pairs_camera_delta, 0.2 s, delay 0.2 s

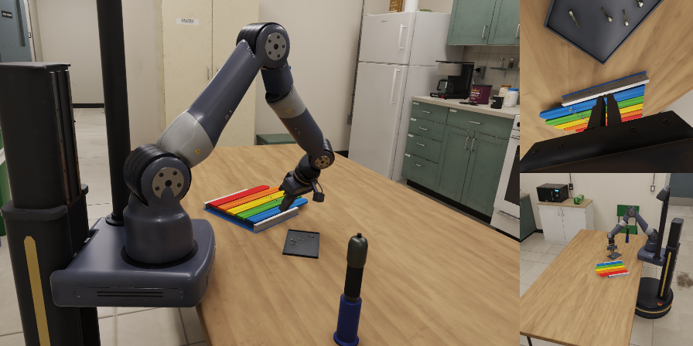R 75 103 1188, -40 71 59, -69 19 -70, 6. Base. Camera 522, 4 -95 -30

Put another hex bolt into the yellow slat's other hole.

position x=-30 y=-35 z=+76 rotation rx=-11.3 ry=-19.8 rz=-32.0 grip=-6 | base forward=+0 left=+0 turn_left=+0.0
